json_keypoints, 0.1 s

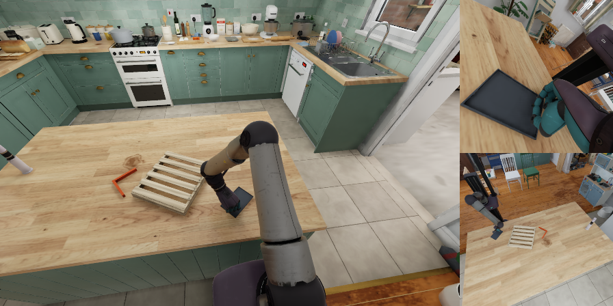R 439 78 15, -3 -2 -100, -76 -65 3, 0, tips 18 39 106, 19 52 108, 6 43 67, -10 41 60, -22 40 54. Base. Camera 23 144 810, 70 -9 -71, -13 -99 0
{"arm": {"points": [441.9, 80.1, 135.2, 446.2, 84.3, 14.9, 431.1, 71.2, 15.6], "thumb": [17.5, 39.3, 105.7], "index": [19.0, 52.3, 107.7], "middle": [6.5, 43.5, 67.0], "ring": [-9.8, 41.2, 59.9], "little": [-21.5, 40.5, 54.4]}, "base": [0.0, 0.0, 0.000]}

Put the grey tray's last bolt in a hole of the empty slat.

{"arm": {"points": [468.2, 70.0, 142.5, 472.6, 74.7, 22.3, 460.1, 59.2, 22.9], "thumb": [17.6, 40.3, 105.1], "index": [20.1, 49.2, 106.7], "middle": [6.5, 43.5, 66.9], "ring": [-9.8, 41.3, 60.2], "little": [-21.4, 40.5, 54.4]}}
